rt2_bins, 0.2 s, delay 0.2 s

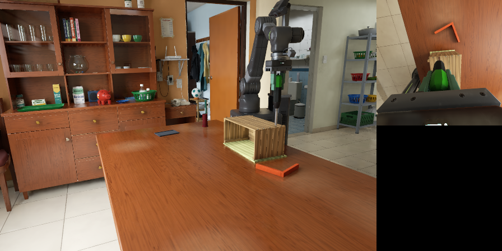R 130 601 1105, 0 0 -100, 97 26 0, 33. Base. Camera 626 1699 1210, -7 -97 -23, -100 8 -3

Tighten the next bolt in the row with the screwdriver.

0 128 128 127 128 128 128 255 128 128 128
